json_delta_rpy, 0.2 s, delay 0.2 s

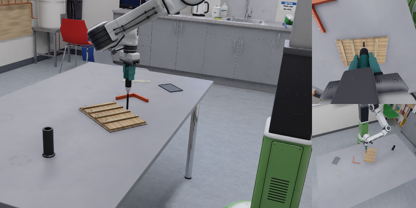R 661 -237 201, 0 0 -100, -89 46 0, 31. Base. Camera -12 1332 682, 30 -89 -34, -94 -34 7

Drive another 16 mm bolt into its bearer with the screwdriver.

{"arm": {"grip": 0.00}}
